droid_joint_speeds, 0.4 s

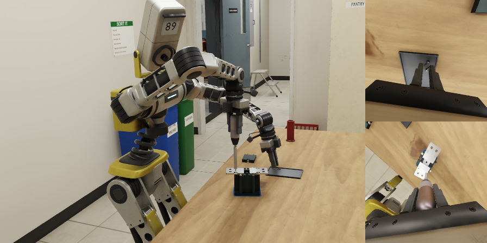R joints 122 8 -108 101 -59 73 22, 355 31 264, 0 0 -100, 87 -49 0, 35. L joints 47 64 -67 103 -119 67 -147, 446 316 30, 24 -3 -97, 13 99 0, 16. Torso joints 399. Base. Camera 789 -1313 667, -42 87 -25, 90 42 -6

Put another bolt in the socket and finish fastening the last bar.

[-0.01, 0.00, -0.01, 0.01, -0.01, -0.02, 0.01, 0.80, -0.03, -0.06, -0.02, -0.08, -0.03, -0.05, -0.02, 0.85, 0.000, 0.000, 0.000, 0.000]
